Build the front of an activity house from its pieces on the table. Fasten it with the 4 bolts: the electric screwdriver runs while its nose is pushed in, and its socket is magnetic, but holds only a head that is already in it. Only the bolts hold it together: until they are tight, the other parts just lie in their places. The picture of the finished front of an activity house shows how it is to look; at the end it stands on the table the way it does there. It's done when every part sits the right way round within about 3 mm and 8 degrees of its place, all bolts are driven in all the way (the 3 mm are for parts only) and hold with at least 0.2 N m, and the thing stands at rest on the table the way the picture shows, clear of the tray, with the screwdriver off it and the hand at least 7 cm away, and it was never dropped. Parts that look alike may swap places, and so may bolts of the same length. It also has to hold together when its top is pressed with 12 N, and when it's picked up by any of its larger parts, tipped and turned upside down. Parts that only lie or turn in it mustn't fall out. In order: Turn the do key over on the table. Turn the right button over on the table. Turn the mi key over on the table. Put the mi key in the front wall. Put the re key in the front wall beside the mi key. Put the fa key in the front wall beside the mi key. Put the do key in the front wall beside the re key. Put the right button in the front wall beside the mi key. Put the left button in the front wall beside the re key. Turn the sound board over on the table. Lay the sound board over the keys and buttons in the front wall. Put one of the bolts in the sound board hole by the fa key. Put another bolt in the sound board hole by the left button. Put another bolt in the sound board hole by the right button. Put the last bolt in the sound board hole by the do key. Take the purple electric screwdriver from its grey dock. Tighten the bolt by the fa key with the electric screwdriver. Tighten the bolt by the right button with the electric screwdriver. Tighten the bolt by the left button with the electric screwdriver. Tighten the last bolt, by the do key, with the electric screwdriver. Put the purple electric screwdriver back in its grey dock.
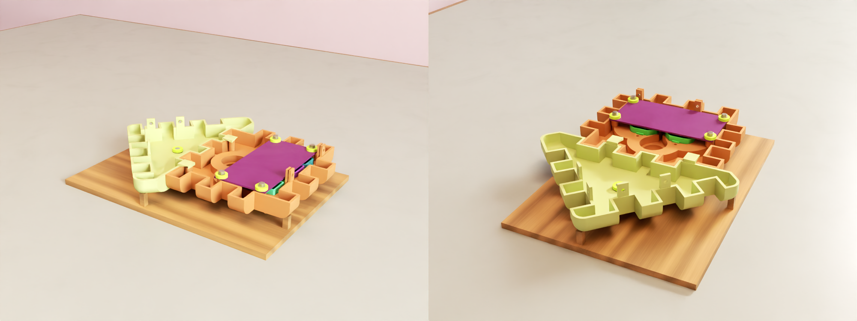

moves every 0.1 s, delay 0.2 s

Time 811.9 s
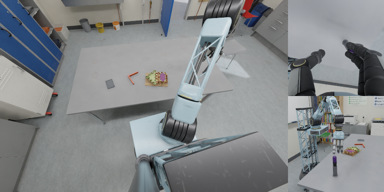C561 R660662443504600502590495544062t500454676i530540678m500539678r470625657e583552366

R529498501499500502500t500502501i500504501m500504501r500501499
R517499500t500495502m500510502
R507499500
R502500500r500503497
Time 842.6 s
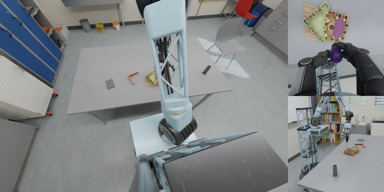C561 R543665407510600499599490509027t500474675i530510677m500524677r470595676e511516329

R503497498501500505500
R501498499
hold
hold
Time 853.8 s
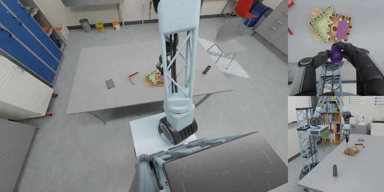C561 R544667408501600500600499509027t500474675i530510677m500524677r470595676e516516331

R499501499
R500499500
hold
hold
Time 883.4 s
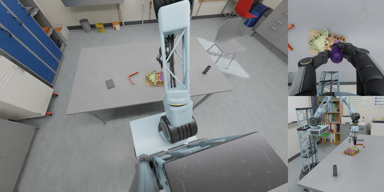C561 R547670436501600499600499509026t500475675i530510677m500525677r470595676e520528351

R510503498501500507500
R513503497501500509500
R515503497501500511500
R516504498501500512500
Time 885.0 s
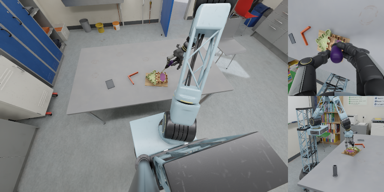C561 R565672433458591505590541511027t500475675i530510677m500525677r470595676e556530354

R500497500500500501500
R500498500
hold
hold
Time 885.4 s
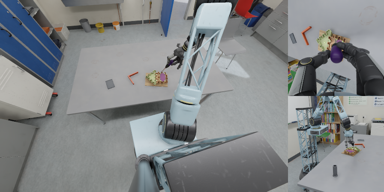C561 R565671433457590505590542511027t500475675i530510677m500525677r470595676e556530354

hold
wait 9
R500498500500500499500
R500497499500500498500
R497494499500500495500
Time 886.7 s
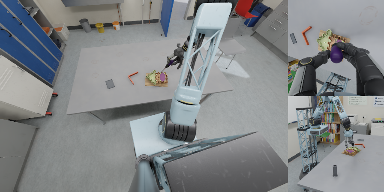C561 R565671433458591505590541511027t500475675i530510677m500525677r470595676e555530354

R494491498500500490500
R490489498499500485500e470487487
R487489497498500480500e468486484
R486490498498500479500e467488485
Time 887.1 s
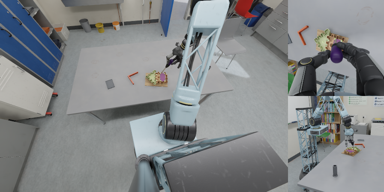C561 R563668433471595505595529510027t500475675i530510677m500525677r470595676e547526350

R486490499499500480500e466491488
R488493499499500484500
R492495500499500490500
R496498500500500495500
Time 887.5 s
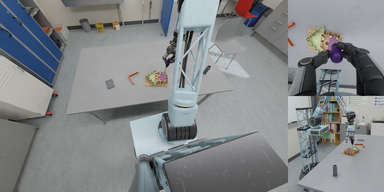C561 R558665432498600503600502509027t500475675i530510677m500525677r470595676e534522345

R499499500500500498500
hold
hold
hold
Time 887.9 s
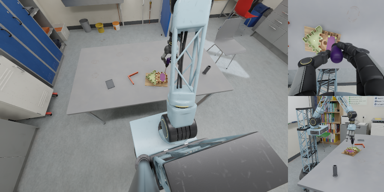C561 R557664432502600502600498509027t500475675i530510677m500525677r470595676e531522345

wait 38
R500500501
R501502503
R501504504
R501505504
R500504503
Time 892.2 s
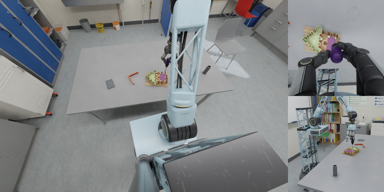C561 R557665433502600502600498509027t500475675i530510677m500525677r470595676e531523346

R500502502
hold
hold
hold
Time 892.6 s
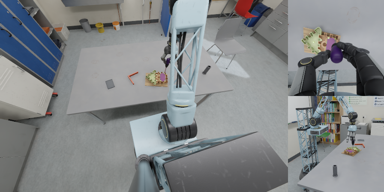C561 R557667434502600502600498509027t500475675i530510677m500525677r470595676e531524347

hold
hold
hold
hold
Rm500477490
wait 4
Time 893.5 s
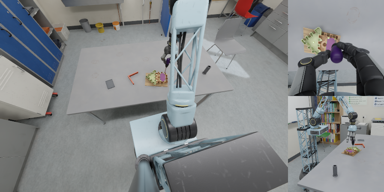C561 R557667434502600502600498509027t500475675i530510677m500525677r470595676e531524347

R500500499
R501500499
R501500499
hold
R500500500
R499500500
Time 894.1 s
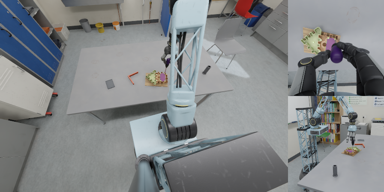C561 R558668434502600502600498509027t500475675i530510677m500525677r470595676e531524347

R500499500
hold
hold
hold
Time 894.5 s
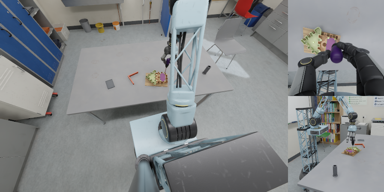C561 R558668434502600502600498509027t500475675i530510677m500525677r470595676e531524348

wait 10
R499499500
R498497501
hold
R499497500
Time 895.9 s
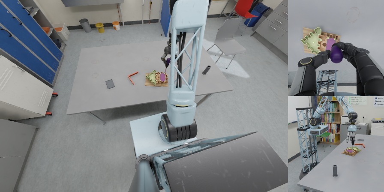C561 R557668434502600502600498509027t500475675i530510677m500525677r470595676e531524348

R500498500
hold
hold
hold
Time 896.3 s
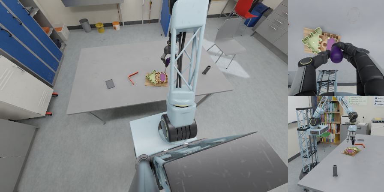C561 R557667434502600502600498509027t500475675i530510677m500525677r470595676e531524347

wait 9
R500500500
R501500500
R501501500
hold
R499500499
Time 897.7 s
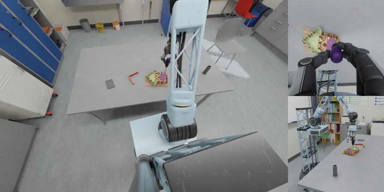C561 R557667434502600502600498509027t500475675i530510677m500525677r470595676e531524348

hold
R500500500m500477491
hold
R500499500
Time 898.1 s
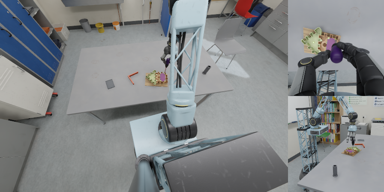C561 R557668434502600502600498509027t500475675i530510677m500525677r470595676e531524348

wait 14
R500501500
R500503500
R500504499
R500504499
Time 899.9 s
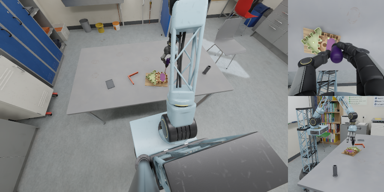C561 R557668435502600502600498509027t500475675i530510677m500525677r470595676e531524348

hold
R500503500
R500504500
hold
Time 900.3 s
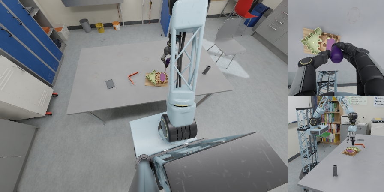C561 R557668435502600502600498509027t500475675i530510677m500525677r470595676e531524348

hold
R499504500
hold
R500504499
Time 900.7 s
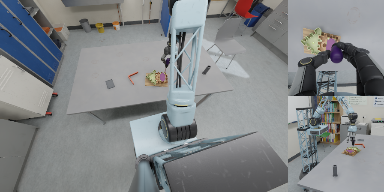C561 R557669435502600502600498509027t500475675i530510677m500525676r470595676e531524349

hold
hold
R500504500
hold
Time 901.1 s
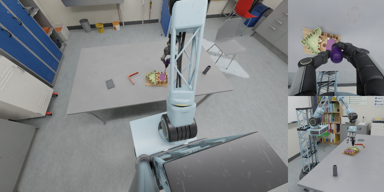C561 R557669435502600502600498509027t500475675i530510677m500525677r470595676e531524349

hold
R499504499
hold
R500504500
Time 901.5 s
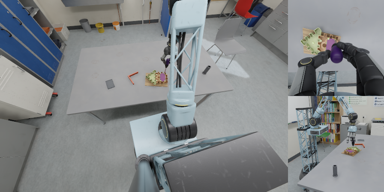C561 R557669435502600502600498509027t500475675i530510677m500525676r470595676e531525349

R500504500
hold
R500504499
R500505499
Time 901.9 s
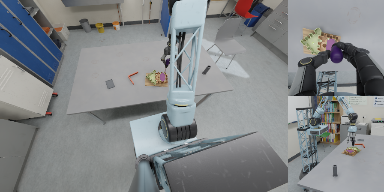C561 R557669435502600502600498509027t500475675i530510677m500525676r470595676e531525349

hold
hold
Rt500522492
hold
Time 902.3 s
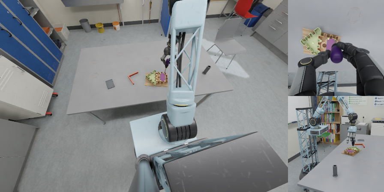C561 R557670435502600502600498509027t500475675i530510677m500525676r470595676e531525349

hold
hold
R500505500
hold
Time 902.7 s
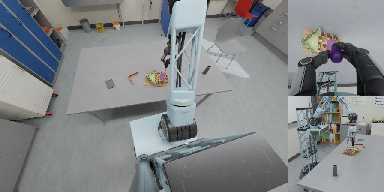C561 R557670435502600502600498509027t500475675i530510677m500525676r470595676e531525349

hold
R499504499
R499504499500500500500
hold
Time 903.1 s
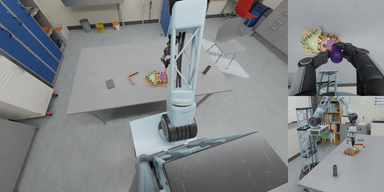C561 R557670435502600502600498510027t500475675i530510677m500525676r470595676e531525349

R500504500
hold
hold
R500504499
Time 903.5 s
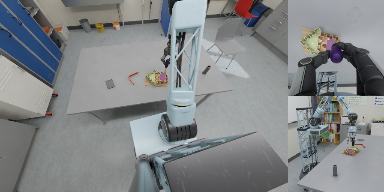C561 R557670435502600503600498509027t500475675i530510677m500525676r470595676e531525349

hold
hold
R499504500
hold
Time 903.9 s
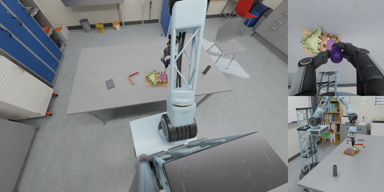C561 R557670435502600503600498509027t500475675i530510677m500525676r470595676e531525349

Re487504504
hold
hold
hold
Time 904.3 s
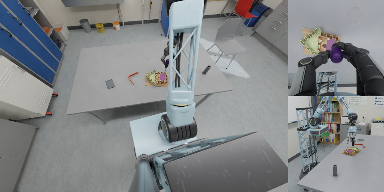C561 R557670435502600503600498509027t500475675i530510677m500525676r470595676e528526350

R501504500
R500504503497500500500
R502503506494500500500
R503503511492500501500
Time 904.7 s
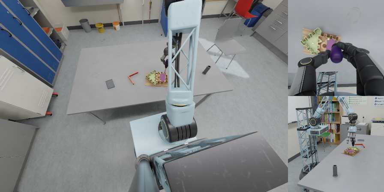C561 R557670435502600501600498509027t500475675i530510677m500525676r470595676e528526351

R503502515490500502500
R503504517488500502500
R502505518488500502500
R502506516489500501500
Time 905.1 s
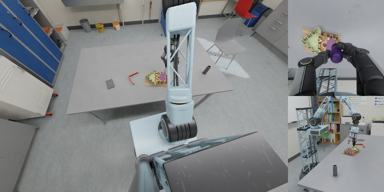C561 R558670441500599487600502509027t500475675i530509677m500525676r470595676e528534360

R502506515489500501500
R502507516489500502500
R503508516489500502500
R502507515489500502500
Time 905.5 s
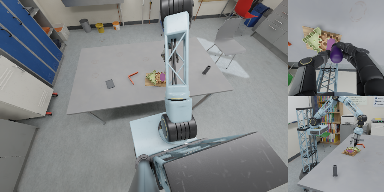C561 R559671447497596471599505509027t500475675i530510677m500525676r470595676e531547372

R501505512491500501500
R501503507494500501500
R501499502
R501496500499500500500
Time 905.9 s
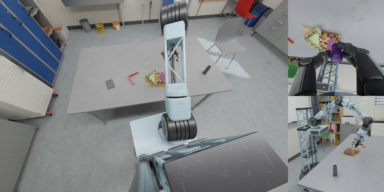C561 R560673452495591459599509508027t500475675i530510677m500525676r470595676e534559380

R501493500t500523491
R500493501
R500495500
R500497500
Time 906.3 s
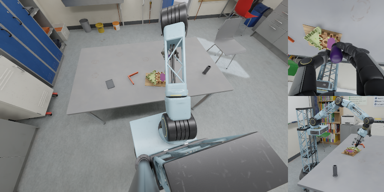C561 R560671453495591459599509508027t500474675i530510677m500524676r470595676e534559380

hold
hold
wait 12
R502498500
R504496500
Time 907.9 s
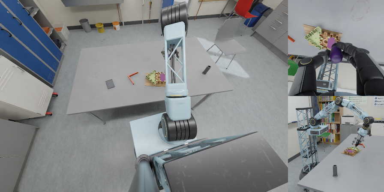C561 R560670453495591459599509508027t500474675i530510677m500524676r470595676e534559380

R511493499501499500500
R520490498503498501500
R534488497504497501500
R547488496505496501500
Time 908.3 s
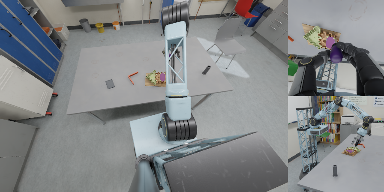C561 R565668452496592460599509510027t500474675i530509677m500524676r470595676e536557379

R555488495506496501500
R558487493507496501500
R558487494507496500500
R557489495507495500500
